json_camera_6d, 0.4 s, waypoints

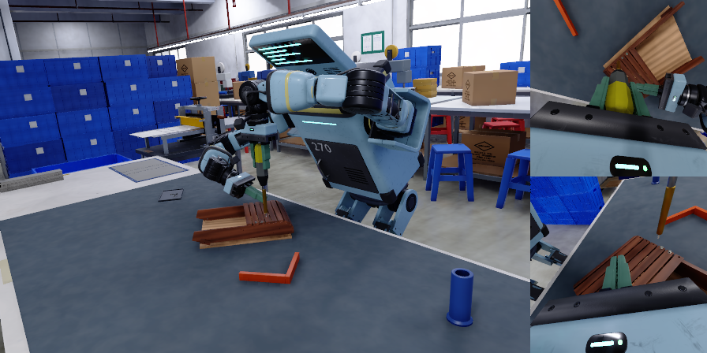R -9 72 1298, 80 47 -37, -52 24 -82, 1. L -11 -37 1154, 8 96 26, -67 -14 73, 33. Base. Camera 513, -8 -96 -27
{"right": {"position": [-0.009, 0.072, 1.298], "rotation": [0.299, -0.850, -0.433, -0.515, 0.238, -0.823], "gripper": 0.001}, "left": {"position": [-0.011, -0.037, 1.154], "rotation": [-0.740, 0.235, -0.630, -0.668, -0.144, 0.730], "gripper": 0.033}, "base": [0.000, 0.000, 0.000]}

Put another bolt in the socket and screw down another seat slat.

{"right": {"position": [-0.011, 0.075, 1.347], "rotation": [0.387, -0.812, -0.436, -0.404, 0.275, -0.873], "gripper": 0.007}, "left": {"position": [-0.010, -0.033, 1.155], "rotation": [-0.740, 0.237, -0.630, -0.668, -0.146, 0.730], "gripper": 0.000}, "base": [0.000, 0.000, 0.000]}
